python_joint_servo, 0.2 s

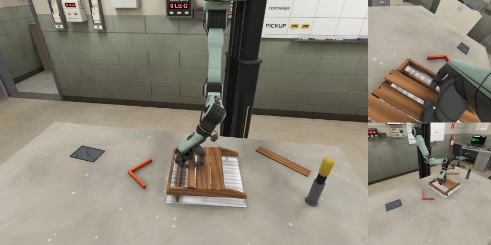R joints -64 32 74 -29 -96 85, 443 538 87, -6 19 -98, 91 -40 -14, 12, tips 22 34 129, 24 76 131, 8 54 76, -14 52 67. Torso joints 633. Base. Camera 716 1216 768, -29 -80 -53, -94 34 -1
arm.servo_j([-1.119, 0.564, 1.295, -0.509, -1.683, 1.489])
arm.gripper.move(0.012)
arm.move_thumb(0.022, 0.034, 0.129)
arm.move_index(0.024, 0.076, 0.131)
arm.move_middle(0.008, 0.054, 0.076)
arm.move_ring(-0.014, 0.052, 0.067)
torso.move(0.633)
base.move(0.000, 0.000, 0.000)

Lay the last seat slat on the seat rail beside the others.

arm.servo_j([-1.119, 0.560, 1.275, -0.508, -1.661, 1.502])
arm.gripper.move(0.000)
arm.move_thumb(0.022, 0.039, 0.126)
arm.move_index(0.025, 0.070, 0.129)
arm.move_middle(0.008, 0.054, 0.075)
